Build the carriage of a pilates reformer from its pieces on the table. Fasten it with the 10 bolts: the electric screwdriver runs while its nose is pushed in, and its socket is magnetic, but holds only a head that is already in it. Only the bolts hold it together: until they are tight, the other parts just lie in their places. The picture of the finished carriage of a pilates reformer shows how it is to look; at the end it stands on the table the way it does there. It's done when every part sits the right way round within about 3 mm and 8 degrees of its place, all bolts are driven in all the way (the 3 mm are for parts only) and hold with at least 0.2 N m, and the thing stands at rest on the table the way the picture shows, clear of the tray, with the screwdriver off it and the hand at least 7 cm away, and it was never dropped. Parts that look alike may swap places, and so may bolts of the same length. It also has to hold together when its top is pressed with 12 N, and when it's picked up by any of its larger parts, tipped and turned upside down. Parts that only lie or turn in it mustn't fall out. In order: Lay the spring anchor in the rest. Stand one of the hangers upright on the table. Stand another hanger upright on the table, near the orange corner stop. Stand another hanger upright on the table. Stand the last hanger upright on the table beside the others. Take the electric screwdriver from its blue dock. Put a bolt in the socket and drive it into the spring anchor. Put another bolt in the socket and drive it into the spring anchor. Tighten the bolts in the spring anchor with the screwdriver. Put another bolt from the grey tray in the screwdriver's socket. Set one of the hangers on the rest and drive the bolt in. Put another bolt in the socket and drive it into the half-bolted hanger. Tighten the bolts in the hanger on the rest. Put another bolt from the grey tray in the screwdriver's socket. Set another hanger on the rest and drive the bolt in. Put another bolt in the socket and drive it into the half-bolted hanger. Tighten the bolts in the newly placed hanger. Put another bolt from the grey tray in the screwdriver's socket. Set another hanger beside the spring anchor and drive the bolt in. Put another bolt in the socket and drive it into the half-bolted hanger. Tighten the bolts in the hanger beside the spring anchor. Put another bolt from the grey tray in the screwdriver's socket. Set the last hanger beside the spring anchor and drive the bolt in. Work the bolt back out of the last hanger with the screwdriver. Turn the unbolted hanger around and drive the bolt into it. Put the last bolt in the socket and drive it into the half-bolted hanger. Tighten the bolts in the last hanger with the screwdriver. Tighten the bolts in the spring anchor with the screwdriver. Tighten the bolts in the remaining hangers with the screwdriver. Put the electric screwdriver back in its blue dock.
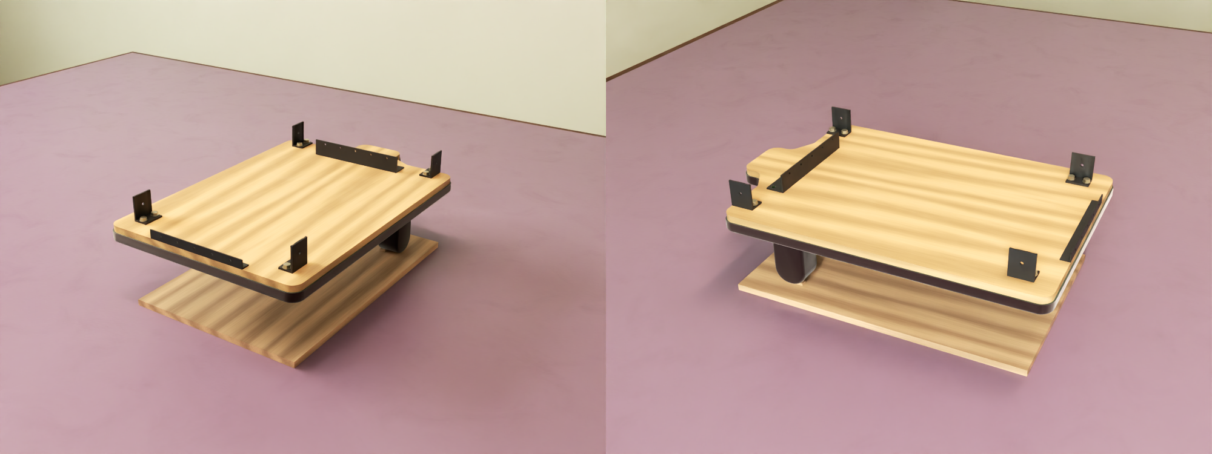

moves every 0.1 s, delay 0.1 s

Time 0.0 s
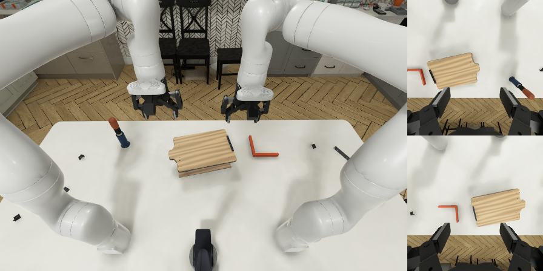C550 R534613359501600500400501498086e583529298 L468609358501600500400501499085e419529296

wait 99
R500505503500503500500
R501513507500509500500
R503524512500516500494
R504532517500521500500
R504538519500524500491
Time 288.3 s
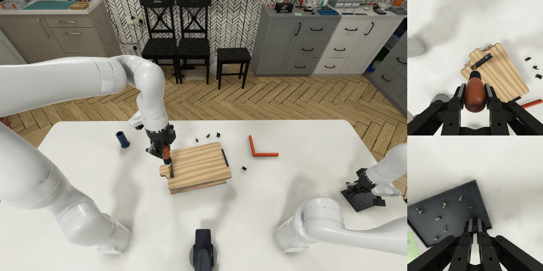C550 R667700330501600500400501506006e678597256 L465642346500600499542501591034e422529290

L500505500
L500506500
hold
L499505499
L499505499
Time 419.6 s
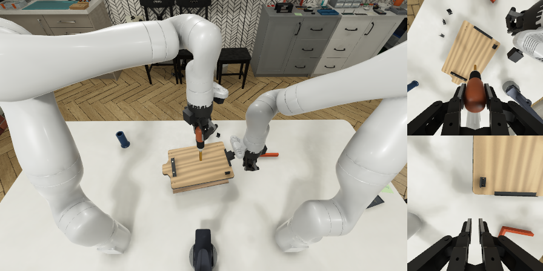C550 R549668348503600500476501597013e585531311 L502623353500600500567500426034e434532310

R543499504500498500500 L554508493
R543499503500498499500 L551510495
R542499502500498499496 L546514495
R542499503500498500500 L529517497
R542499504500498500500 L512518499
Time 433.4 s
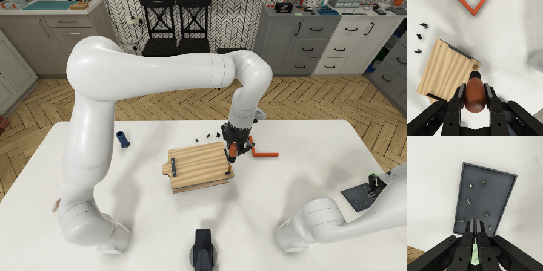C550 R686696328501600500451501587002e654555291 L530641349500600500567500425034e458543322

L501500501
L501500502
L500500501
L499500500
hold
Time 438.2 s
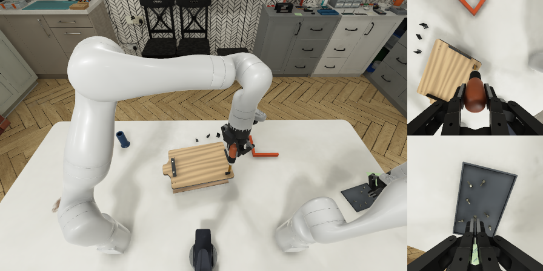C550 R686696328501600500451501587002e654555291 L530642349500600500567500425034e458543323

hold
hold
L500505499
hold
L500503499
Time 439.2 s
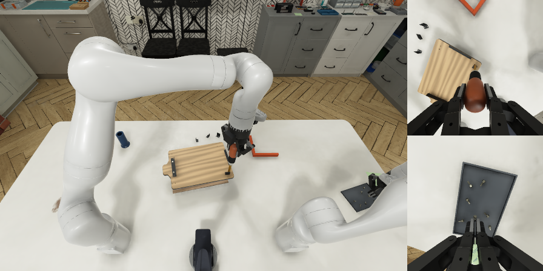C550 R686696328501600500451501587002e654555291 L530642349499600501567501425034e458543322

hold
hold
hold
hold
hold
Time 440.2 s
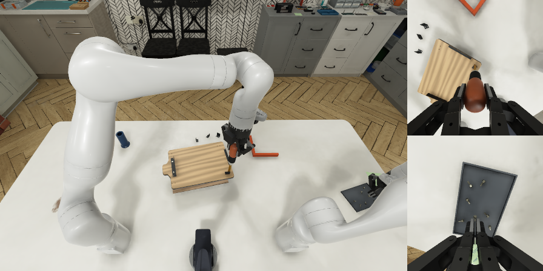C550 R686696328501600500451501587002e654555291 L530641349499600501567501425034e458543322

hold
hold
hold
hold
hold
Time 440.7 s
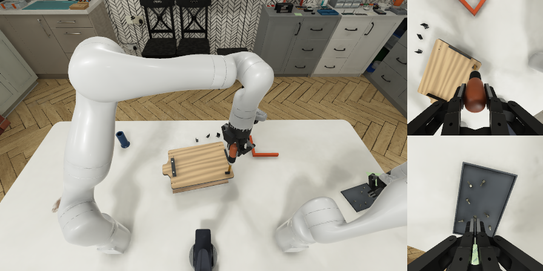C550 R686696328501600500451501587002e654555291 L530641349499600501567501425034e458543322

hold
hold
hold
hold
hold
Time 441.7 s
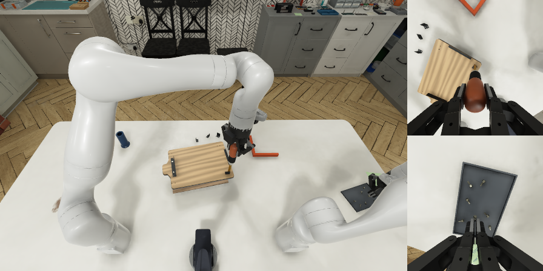C550 R686696328501600500451501587002e654555291 L530641349499600501567501425034e458544322

hold
L500499500500499499500
L499499501500497499500
L499498501500495499500
L500498501500495499500
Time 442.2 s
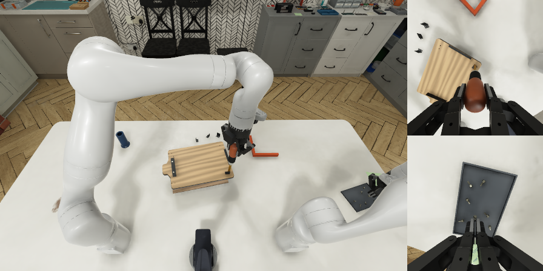C550 R686696328501600500451501587002e654555291 L530641349499600501568501427034e458543322

L500497501500498499500
L501496501500503500500
L501495501500502500500
L500495500500498500500
L499493500500497499500
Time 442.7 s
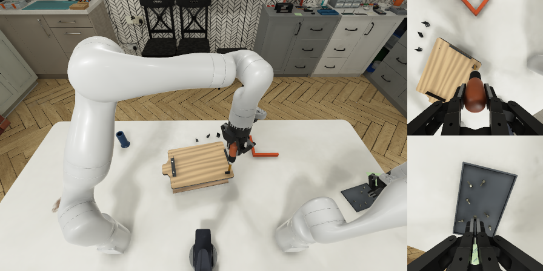C550 R686696328501600500451501587002e654555291 L530640349500600500569500428034e458543322

L499488500500498500500
L499484502
L499485501
L500489501
hold
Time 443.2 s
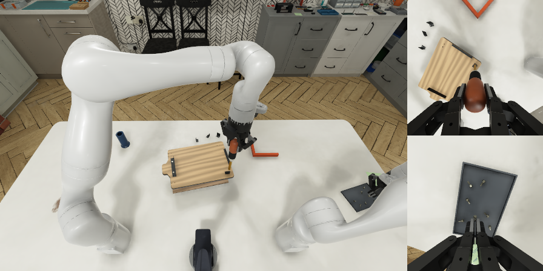C550 R686696328501600500451501587002e654555291 L529634349500600500572500430034e457542321

hold
hold
hold
hold
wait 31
R500496500 L500495500
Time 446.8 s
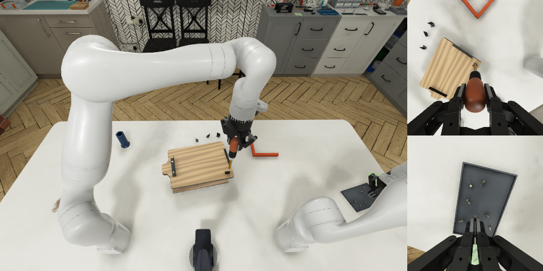C550 R686696328501600500451501587002e654555291 L529633349500600500572500430034e457542321

R499488500e496496492 L500487501500499500500
R492482501499500501500e493493487 L502479502500494500500
R478481503498500503500 L506475503500485500500
R464485507498500505500 L508477503500478500500
R455489509498500506500 L509480503501477500500
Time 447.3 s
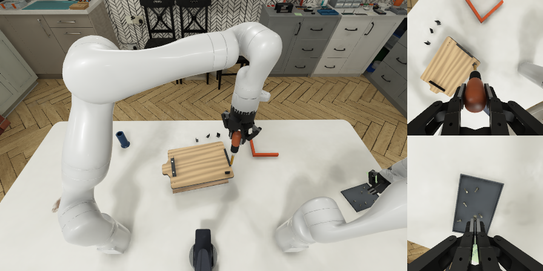C550 R682689329499600499451501587002e650552288 L530626350500600500579500438034e458542320

R449492510497501507500 L508482503501478500500
R447492510497501507500 L509482503500478500500
R446492510497500507500 L509484503500478500500
R446493509497500507500 L508486503500479500500
R446494510497501508500 L507492503500483500500
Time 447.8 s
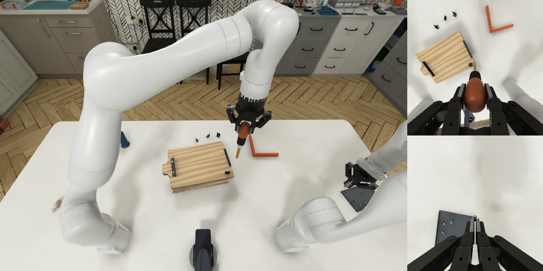C550 R653684335487599493452500588002e642546293 L535615352500600501598500480034e464545319

R447494511497501509500 L504505501500490500500
R448494510496501510500 L502513499
R448493510495501510500 L500508500
R449492510495501511500
R447492510495501513500 L500498500
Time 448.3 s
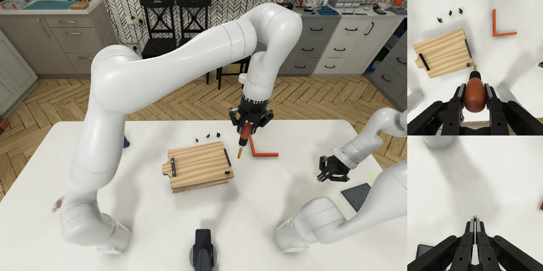C550 R625680340472595486454499589002e638545300 L537617352499600501600501493034e466546319

R447493509495502514500
R447493509494502515500
R448493509493502516500
R448493509493502517500
R447492508493502518500
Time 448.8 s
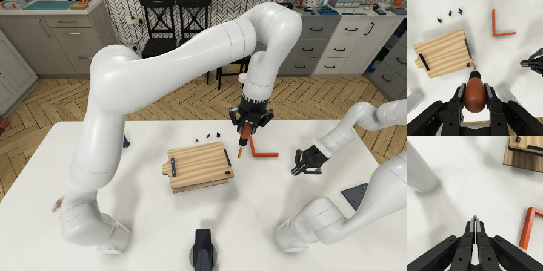C550 R597676345448583477457498590002e644550310 L537617352500600501600501492034e466546319

R446491509492502519500
R446490509492503519500
R447491510492503520500
R448491510492503520500
R448490510491503521500
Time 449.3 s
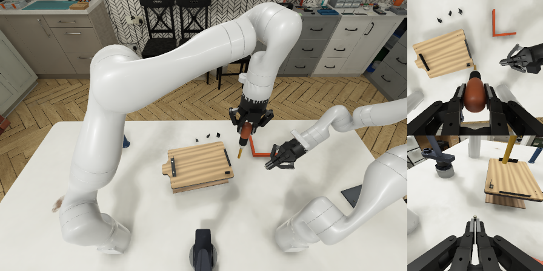C550 R568671350423557469461498592002e655567325 L537617352500600501600500492034e466546319

R448490509491503520500
R449492509492503519500
R458492509494502516500e507547529
R474490507496502510500
R488491504498502505500
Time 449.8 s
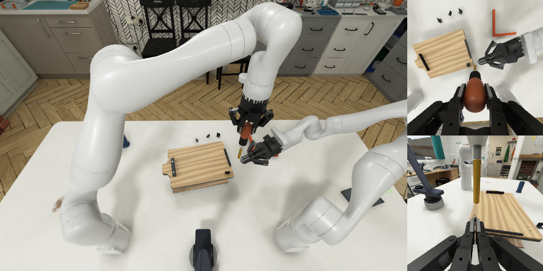C550 R544666354409525466465499594002e662593344 L537617352500600501600501492034e466546319

R496495502
hold
hold
hold
hold
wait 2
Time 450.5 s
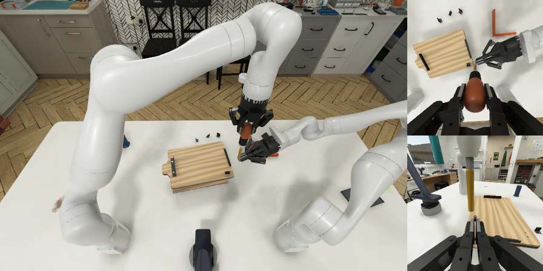C550 R542665355408522467466499594002e662596345 L537617352500600501600501492034e466546319

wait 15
L501500502
L502502505
L502505506
L502505505
L501503502500493500500
L500502501500483500500
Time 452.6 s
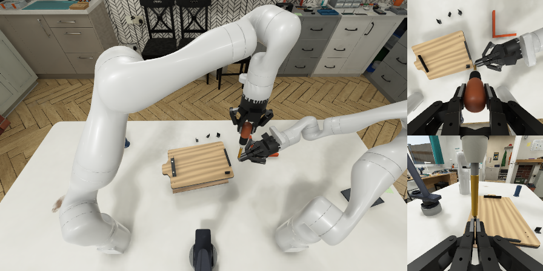C550 R542664355408522467466499594002e662596345 L538619354499600501600501492034e467547320

L500501499500478500500
L500500499500477500500
L501500499500477500500
L501500500500477500500
L500500501500477500500
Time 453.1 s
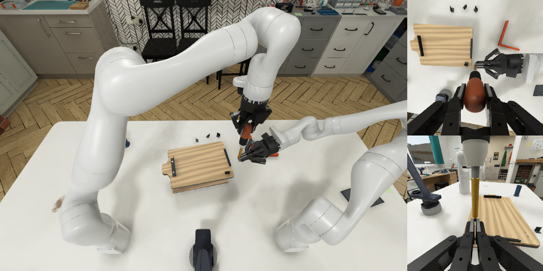C550 R542665355408522467466499594002e662596345 L538620354499600500595501530034e469547319

L499500501500477499500
L499500500500477499500
L500500499501477500500
L500500499501477500500
L500500499500477500500
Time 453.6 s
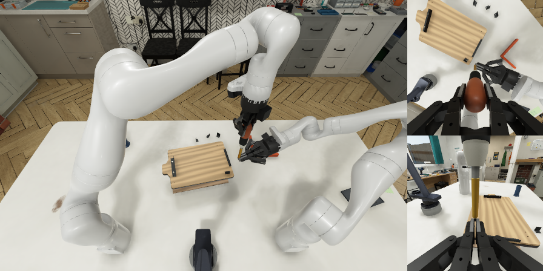C550 R542665355408522467466499594002e662596345 L537620353499600500574501567034e470547317

L500500500500477500500
L500499500500477500500
L500499500500477500500
L499499500500477499500
L500499499500477500500
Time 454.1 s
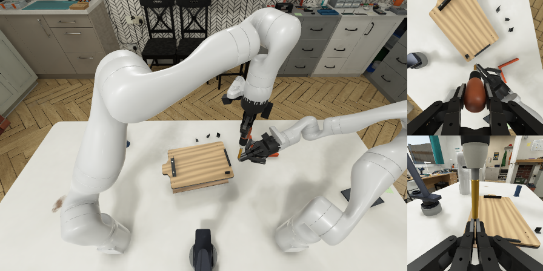C550 R542664355408522467466499594002e662596345 L538620353499600499539501592034e471547315

L500499499500477500500
R500500500
L500499500500501500500
L500499500500506500500
L500500500
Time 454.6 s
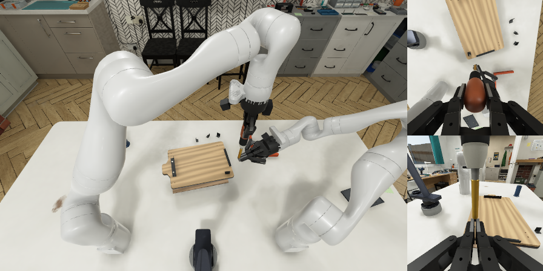C550 R542664355408522467466499594002e662596345 L538620353499600499513501599034e471547313

hold
hold
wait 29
R500500500500500500514
R500500500500500500506
hold
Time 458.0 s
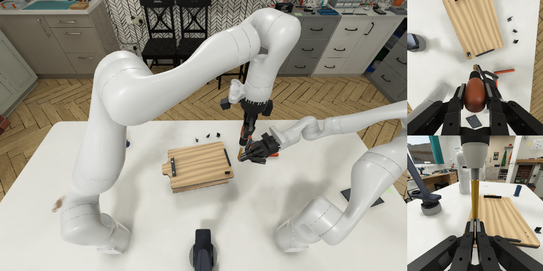C550 R542664355408522467466499594002e662596345 L538620353499600499516501599034e471547313

hold
hold
hold
R503500501 L500496500500501500500
R511499504 L498490499500503500500
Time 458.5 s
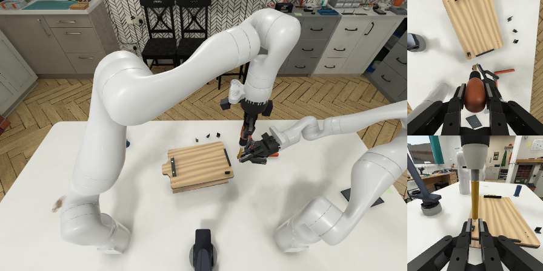C550 R542664355408522467466499594012e662596345 L538620353499600500516501599034e471547313

R522499505499501499500 L496490498500507500500
R533501502498504495500 L492498498500513500500
R541504497497507491500 L489508496500518500500
R547508492497509488500 L487512495500520500500
R551510489496511486500 L487510493500521500500
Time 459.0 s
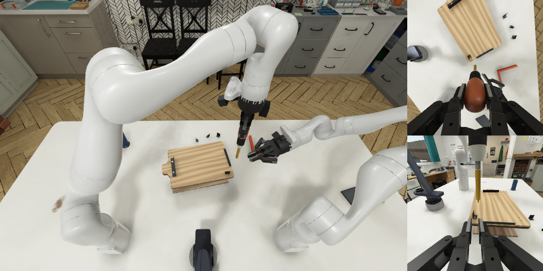C550 R555665356408528472471504596012e665589335 L534620352499600500534501594034e468545313

R553510488495511485500e494459455 L487511494500521500500
R553509488495511485500 L486513494500522500500
R552508488495511485500 L486517493500523500500
R552509488495511485500 L488519493500520500500
R552510489495511485500 L493518497500512500500
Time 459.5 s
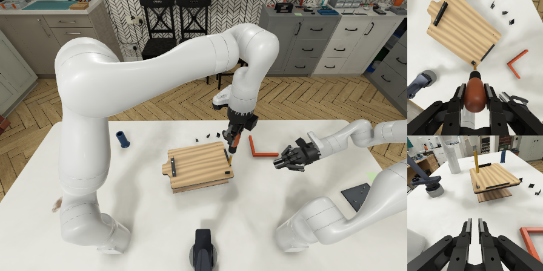C550 R583670349414550487495516599012e663569311 L527627348499600500568501573034e459540311

R553511489495511485500 L497513500
R553510489496511485500 L500507500
R553509488496511485500
R553509488495510485500
R553509489495511485500
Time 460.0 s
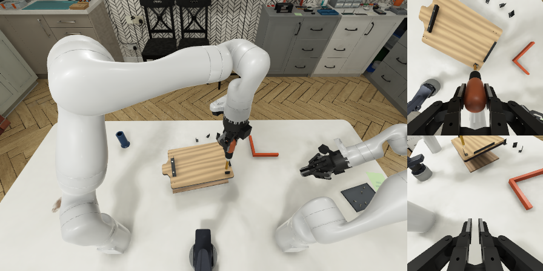C550 R609674344427569498519522596012e654556297 L525634348499600500576501565034e458539311

R553510489495511484500
R553510488495511484500
R554511488495511485500
R555512488495511485500
R554511488495511485500
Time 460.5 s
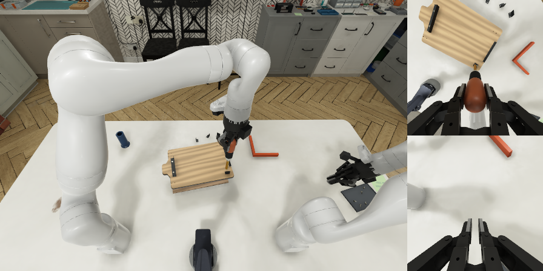C550 R640680336451587504546522586012e647550293 L525633348499600500576501565034e458539311

R555510489495511484500
R554509489495511484500
R553508490496511484500
R553508490496511484500
R552509490495511485500
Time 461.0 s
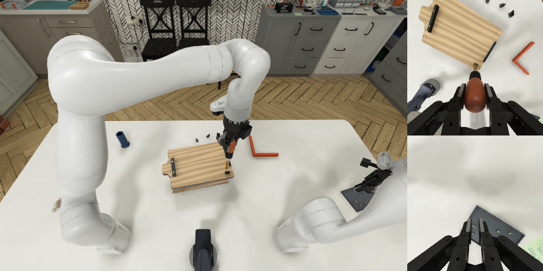C550 R669685330478597504568513572012e645549294 L525633348499600500576501565034e458539311

R550511489495510486500
R540514491496508488500
R522517496498505493500
R506517500
R499511500
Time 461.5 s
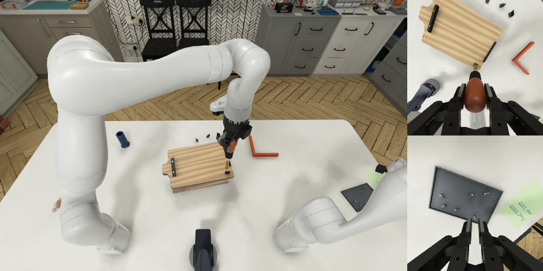C550 R691691325499600499580502559012e648551300 L525633348499600500576501565034e458539311

hold
hold
hold
hold
hold
hold
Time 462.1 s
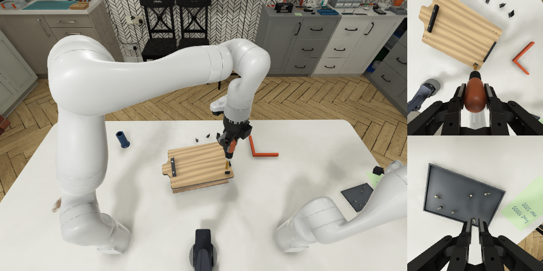C550 R691694325499600499580501559012e649553301 L525633348499600500576501565034e458539311

hold
hold
hold
hold
hold
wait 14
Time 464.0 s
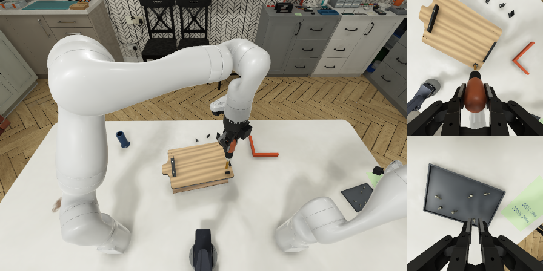C550 R691694325499600499580501559012e649553301 L525633348499600500576501565034e458539311

hold
hold
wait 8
R500501500 L500500500
R499506500 L499505500
R498511500 L499509500
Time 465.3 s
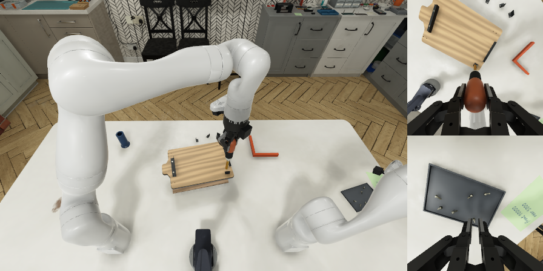C550 R691694325499600499580501559012e649553301 L525633348499600500576501565034e458539311

R498511500 L499510499
R500507500 L499508499
R499504500 L500506499
R499504500 L500505500
R500504500 L500503500
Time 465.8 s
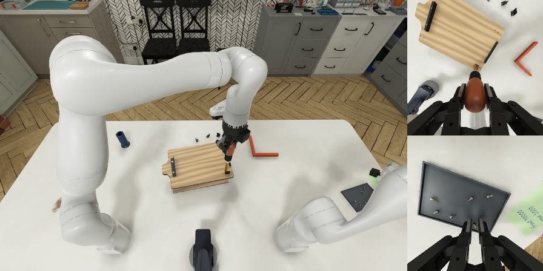C550 R690699324499600499580501559012e652555302 L525638347499600500576501565034e459540311

R500504500 L500501500
L500500499
hold
L501500499
L502500499
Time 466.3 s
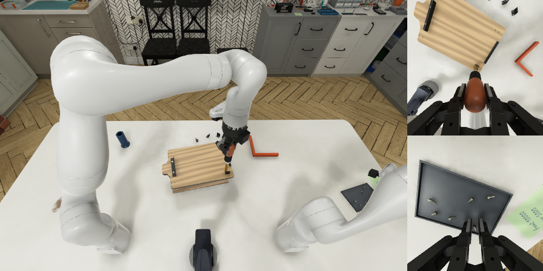C550 R690700325499600499580501559012e652556302 L525639347499600500576501565034e459540311

L502500500
hold
hold
L499500500
hold
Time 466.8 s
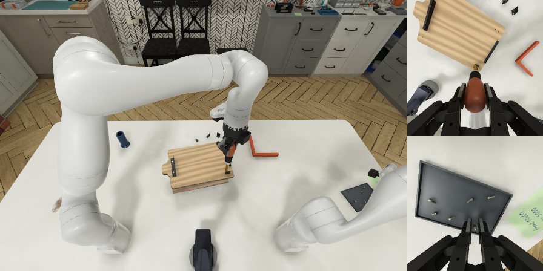C550 R690700325499600499580501559012e652555302 L525640347499600500576501565034e459540311

L499499500
hold
L500499501
L500500501
hold
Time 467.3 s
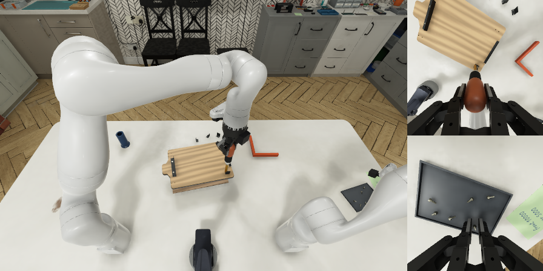C550 R690700325499600499580501559012e652555302 L525640347499600500576501565034e459540311

L500500500
hold
hold
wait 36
R500500500500500500488
hold
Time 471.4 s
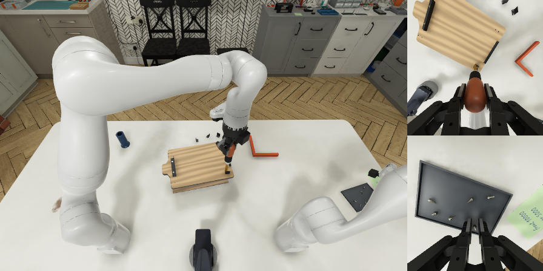C550 R690700325499600499580501559012e652555302 L525640347499600500576501565034e459540311

L500500499
L500500500
L500500501
L500500500
hold
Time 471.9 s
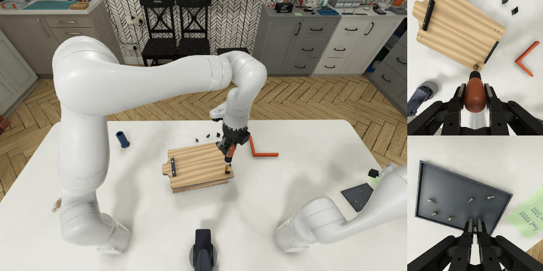C550 R690700325499600499580501559006e652555302 L525640347499600500576501565034e459540312

L501500498
hold
L501500500
hold
L499500501
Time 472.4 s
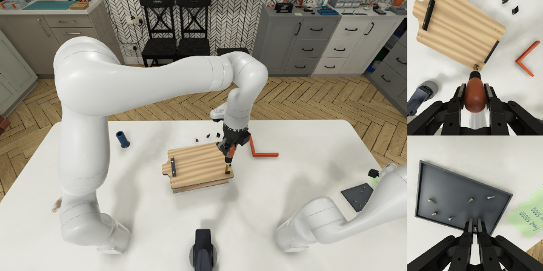C550 R690700325499600499580501559006e652555302 L525641347499600500576501565034e460540311

L498500500
hold
L500500498
L501499499
hold
